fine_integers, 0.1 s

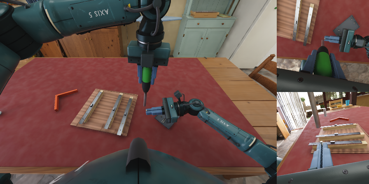R 403 -48 108, 0 99 -17, 100 1 5, 2. L 402 -28 300, 1 0 -100, -16 -99 -1, 31. Base. Head 0 45. Camera 111 0 531, 71 0 -71, 0 -100 0
40256,-4790,10804,-13104,-13742,-11559,184,40182,-2822,30029,-31263,2475,-136,3056,0,0,0,4,7837

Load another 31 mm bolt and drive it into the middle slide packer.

40149,-3999,10999,-12699,-12799,-11804,42,40183,-2922,29329,-31273,2338,-136,15,-1,-2,-1,29,7836
